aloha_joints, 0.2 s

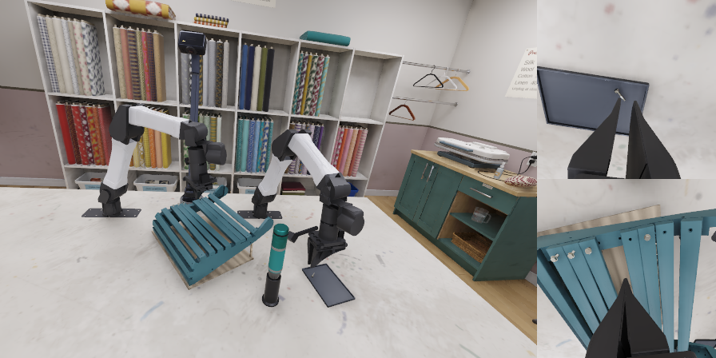R joints 69 20 77 77 90 37, 159 37 134, 3 9 -100, -53 85 6, 0. L joints -24 24 92 59 90 75, 426 414 48, 7 3 -100, -99 -15 -8, 14. Camera 990 135 556, -91 18 -37, 15 98 11
[-0.415, 0.417, 1.613, 1.033, 1.566, 1.303, 0.19, 1.208, 0.354, 1.348, 1.345, 1.567, 0.651, 0.00]

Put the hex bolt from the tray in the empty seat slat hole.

[-0.424, 0.412, 1.624, 1.028, 1.568, 1.435, 0.19, 1.208, 0.354, 1.348, 1.345, 1.567, 0.651, 0.00]
